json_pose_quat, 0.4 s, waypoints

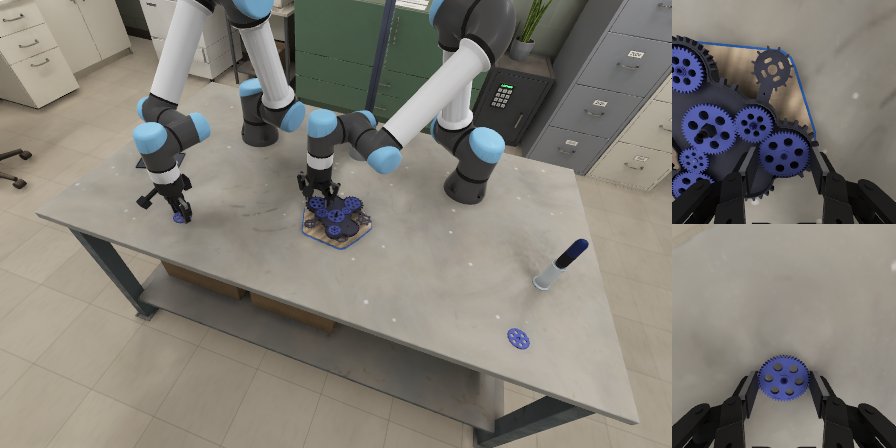R 559 -437 21, 0 0 -100, -40 -92 0, 55. L 370 -50 58, 1 0 -100, -4 -100 0, 55. Camera 1088 195 796, -65 -16 -75, -32 95 7
{"right": {"position": [0.559, -0.437, 0.021], "rotation": [0.001, 0.979, -0.206, 0.002], "gripper": 0.055}, "left": {"position": [0.370, -0.050, 0.058], "rotation": [0.002, 1.000, -0.018, 0.003], "gripper": 0.055}}

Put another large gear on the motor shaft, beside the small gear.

{"right": {"position": [0.559, -0.437, 0.020], "rotation": [0.002, 0.978, -0.206, 0.002], "gripper": 0.054}, "left": {"gripper": 0.070}}
